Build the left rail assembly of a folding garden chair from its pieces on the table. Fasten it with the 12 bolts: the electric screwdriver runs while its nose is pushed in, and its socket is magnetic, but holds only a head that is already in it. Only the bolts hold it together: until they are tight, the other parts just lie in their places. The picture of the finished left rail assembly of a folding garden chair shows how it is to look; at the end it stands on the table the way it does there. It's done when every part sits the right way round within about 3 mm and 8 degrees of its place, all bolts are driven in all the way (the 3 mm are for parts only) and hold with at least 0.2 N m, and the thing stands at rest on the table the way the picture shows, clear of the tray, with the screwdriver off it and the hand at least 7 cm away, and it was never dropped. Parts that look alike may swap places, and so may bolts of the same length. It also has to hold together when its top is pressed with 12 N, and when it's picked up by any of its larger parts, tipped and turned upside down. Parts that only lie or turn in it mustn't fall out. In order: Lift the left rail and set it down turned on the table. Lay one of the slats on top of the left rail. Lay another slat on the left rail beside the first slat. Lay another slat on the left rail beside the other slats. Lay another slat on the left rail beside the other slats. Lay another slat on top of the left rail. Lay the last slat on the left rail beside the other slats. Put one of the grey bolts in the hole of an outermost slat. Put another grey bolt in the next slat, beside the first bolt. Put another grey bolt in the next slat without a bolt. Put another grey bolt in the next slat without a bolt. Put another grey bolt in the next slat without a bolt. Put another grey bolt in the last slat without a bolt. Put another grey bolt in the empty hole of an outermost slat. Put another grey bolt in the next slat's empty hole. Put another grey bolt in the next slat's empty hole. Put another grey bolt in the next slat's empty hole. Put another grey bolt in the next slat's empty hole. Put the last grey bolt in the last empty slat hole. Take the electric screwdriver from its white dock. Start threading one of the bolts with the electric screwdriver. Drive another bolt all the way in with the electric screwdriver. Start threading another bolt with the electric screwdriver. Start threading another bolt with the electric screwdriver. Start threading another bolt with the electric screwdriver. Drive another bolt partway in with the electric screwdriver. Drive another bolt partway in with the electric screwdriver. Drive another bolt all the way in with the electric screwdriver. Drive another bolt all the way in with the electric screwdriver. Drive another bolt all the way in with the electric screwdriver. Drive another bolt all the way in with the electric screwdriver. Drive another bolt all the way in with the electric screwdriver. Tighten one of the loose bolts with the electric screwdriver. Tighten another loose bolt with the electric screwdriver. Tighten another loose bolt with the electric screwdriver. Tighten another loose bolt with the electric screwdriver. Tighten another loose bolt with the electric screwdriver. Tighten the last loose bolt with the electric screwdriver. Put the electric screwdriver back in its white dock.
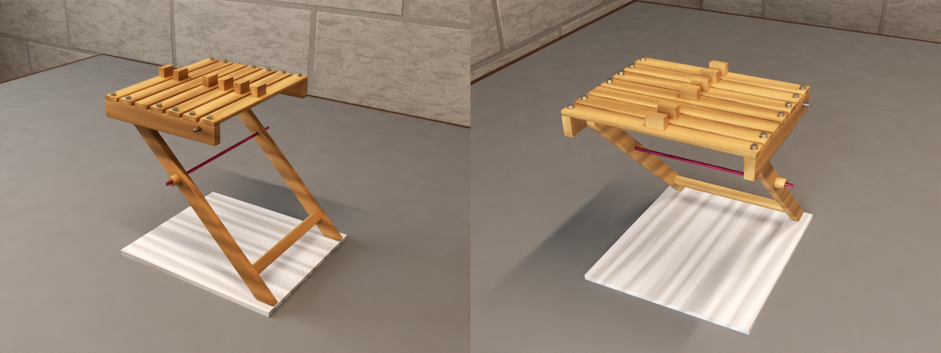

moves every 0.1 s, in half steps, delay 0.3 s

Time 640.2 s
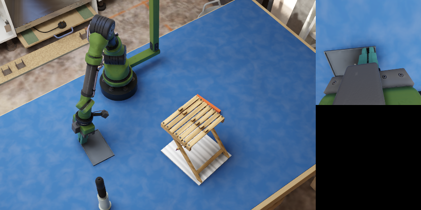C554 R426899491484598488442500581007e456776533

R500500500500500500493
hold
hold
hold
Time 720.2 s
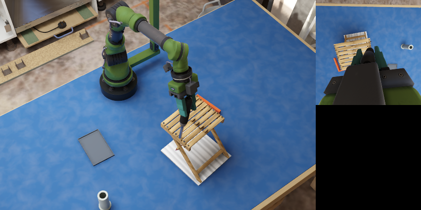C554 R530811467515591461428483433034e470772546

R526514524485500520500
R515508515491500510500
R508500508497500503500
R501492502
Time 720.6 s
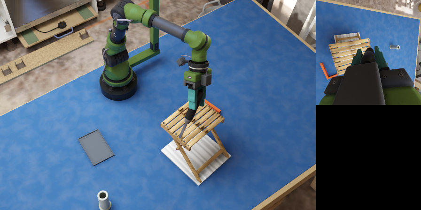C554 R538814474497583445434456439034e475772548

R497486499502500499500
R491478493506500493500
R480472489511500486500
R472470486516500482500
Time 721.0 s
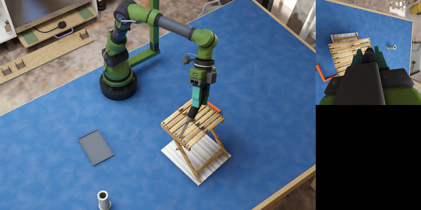C554 R540814476493581441436451441034e477773548

R468474488519500479500
R464480487523500477500
R461484486522500475500
R463490486522500475500
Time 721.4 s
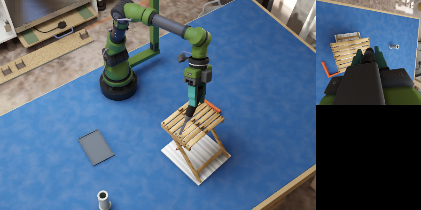C554 R536809474500585448433462437034e474772548

R467494488521500478500
R471496489516500482500
R480498489511500486500
R491502493
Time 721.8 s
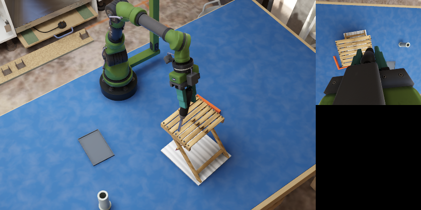C554 R528806471516592463428486432034e469771549

R497506497
R498506501
R500504500502500499500
hold
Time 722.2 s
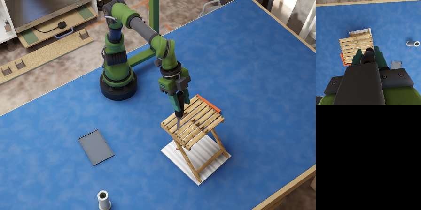C554 R524806469526592472427499432034e467771548

hold
hold
hold
hold
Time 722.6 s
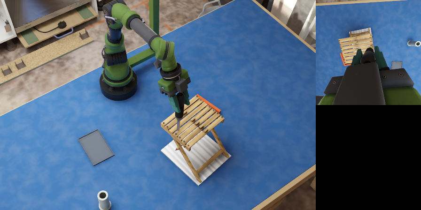C554 R524807469526593473427500431034e467771548

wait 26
R498498501
R497500497
R494500492
R493502490
R492502491
R494502492
R495502493
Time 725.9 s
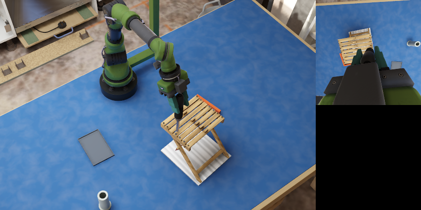C554 R523808467526593473427500432034e467772547

R497502497
R499504498
R500504500
hold
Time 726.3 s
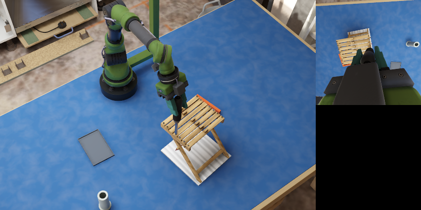C554 R522808466526593472427500432034e467772546

R501502502
R500504500
R500504500
R500506500
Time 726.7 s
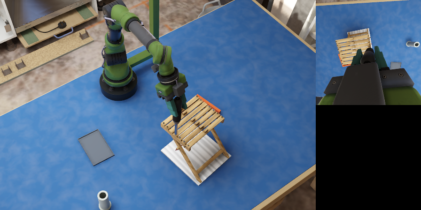C554 R522809466526593472427500432034e467772546

R500508500
R502510499
R506510493506500504500
R510512487509500507500
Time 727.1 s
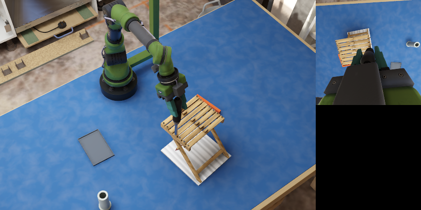C554 R522810466526592472427500432034e467772547

R511512484512500508500
R510510487511500506500
R501508497503500501500
R493506509494500496500
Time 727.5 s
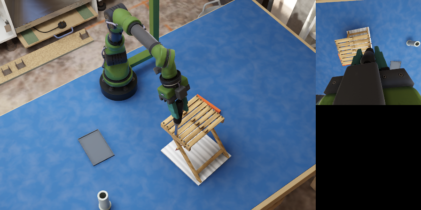C554 R523811464523594476427500431034e469773543

R489504516490500491500
R489504516490500491500
R494506511494500496500
hold
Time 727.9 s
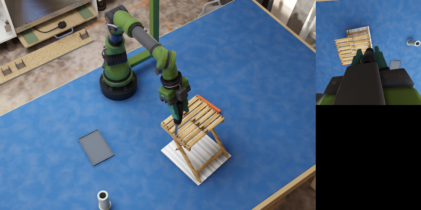C554 R523811464523594476427501431034e469774541

hold
R500508500
hold
hold
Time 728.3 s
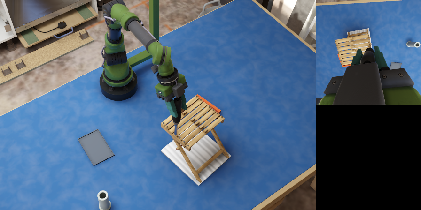C554 R522811466526592472427500431034e467771548

hold
hold
hold
hold
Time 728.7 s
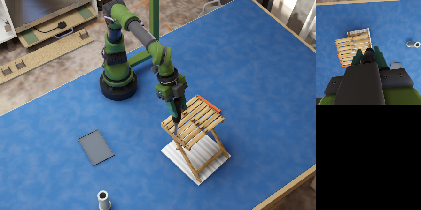C554 R522811466526592472427500431034e467771547

hold
hold
hold
hold
